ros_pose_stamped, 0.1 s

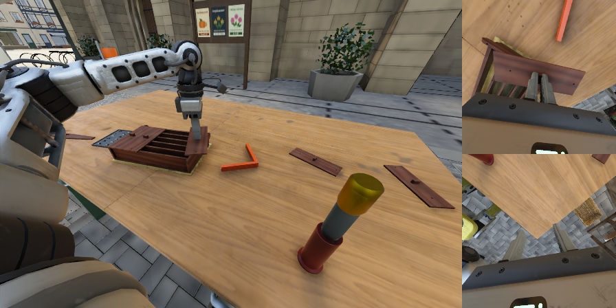R 331 -298 1031, 0 0 -100, 87 -49 0, 56. L 438 349 887, -1 0 -100, -80 -59 1, 7. Base. Head 30 36. Camera 116 43 1122, 70 40 -59, 49 -87 0
right_pose: {position: {x: 0.3314, y: -0.2975, z: 1.0309}, orientation: {x: 0.864, y: 0.504, z: 0.000, w: 0.001}}
right_gripper: {position: 0.0561}
left_pose: {position: {x: 0.4382, y: 0.3493, z: 0.8865}, orientation: {x: 0.893, y: -0.450, z: -0.004, w: 0.001}}
left_gripper: {position: 0.0067}
base: {forward: 0.0000, left: 0.0000, turn_left: 0.000}
head: {pan: 0.517, tilt: 0.627}

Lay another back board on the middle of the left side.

right_pose: {position: {x: 0.3314, y: -0.2975, z: 1.0310}, orientation: {x: 0.864, y: 0.504, z: 0.000, w: 0.001}}
left_pose: {position: {x: 0.4317, y: 0.4013, z: 0.8901}, orientation: {x: 0.870, y: -0.493, z: -0.003, w: 0.001}}
left_gripper: {position: 0.0000}
base: {forward: -0.0001, left: 0.0000, turn_left: 0.000}
